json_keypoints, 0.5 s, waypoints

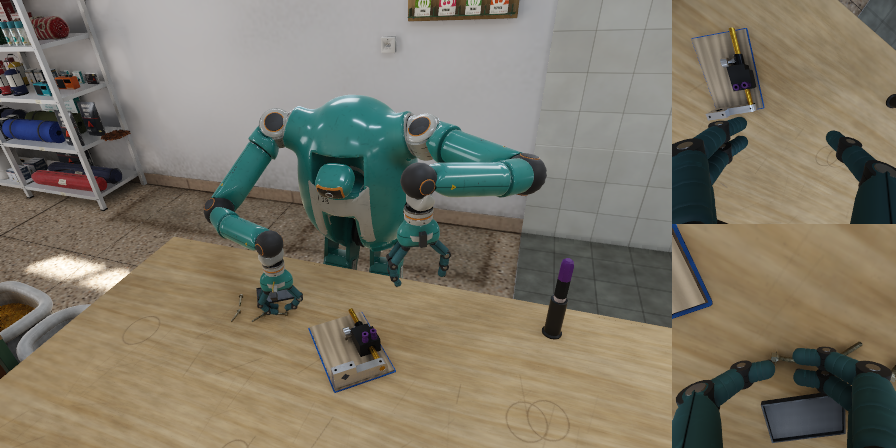R 414 -85 21, 1 -1 -100, 46 -89 1, 17, tips 0 -17 129, 12 16 131, -12 17 130. L 434 316 261, 1 0 -100, -49 87 0, 87, tips 0 56 145, 12 -48 147, -12 -48 147. Base. Camera 1220 502 906, -77 -37 -53, -38 92 -9
{"right": {"points": [413.5, -83.8, 141.4, 405.8, -68.2, 21.2, 422.7, -100.9, 21.5], "thumb": [0.0, -17.4, 129.2], "index": [11.5, 16.4, 131.0], "middle": [-11.5, 16.6, 130.4]}, "left": {"points": [433.3, 315.5, 380.9, 408.1, 362.3, 260.8, 460.5, 269.3, 261.0], "thumb": [0.0, 55.6, 145.3], "index": [11.5, -48.3, 146.6], "middle": [-11.5, -48.3, 146.7]}, "base": [0.0, 0.0, 0.000]}

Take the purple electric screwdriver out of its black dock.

{"right": {"points": [424.5, -103.8, 144.5, 409.4, -96.0, 24.3, 442.3, -112.7, 24.7], "thumb": [0.0, -17.2, 129.1], "index": [11.5, 16.5, 131.0], "middle": [-11.5, 16.7, 130.3]}, "left": {"points": [385.9, 399.8, 396.7, 366.5, 440.4, 276.8, 404.9, 359.7, 276.6], "thumb": [0.0, 49.5, 145.3], "index": [11.5, -39.8, 146.6], "middle": [-11.5, -39.8, 146.6]}}
